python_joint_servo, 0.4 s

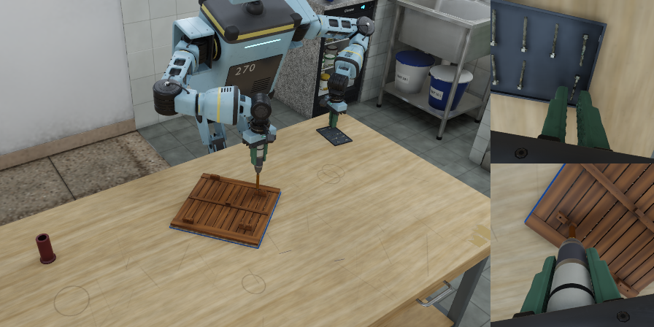R joints 101 49 -86 105 -98 88 56, 484 -244 172, 1 0 -100, 2 -100 0, 31. L joints 80 80 -104 136 -128 65 -33, 255 338 27, 0 0 -100, -99 15 0, 12. Torso joints 455. Base. Camera 1628 -1096 1143, -67 47 -57, 56 83 3
right.servo_j([1.757, 0.850, -1.499, 1.837, -1.713, 1.541, 0.970])
right.gripper.move(0.031)
left.servo_j([1.404, 1.388, -1.821, 2.367, -2.239, 1.139, -0.577])
left.gripper.move(0.012)
torso.move(0.455)
base.move(0.000, 0.000, 0.000)

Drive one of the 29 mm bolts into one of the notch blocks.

right.servo_j([1.756, 0.855, -1.498, 1.841, -1.711, 1.540, 0.968])
right.gripper.move(0.001)
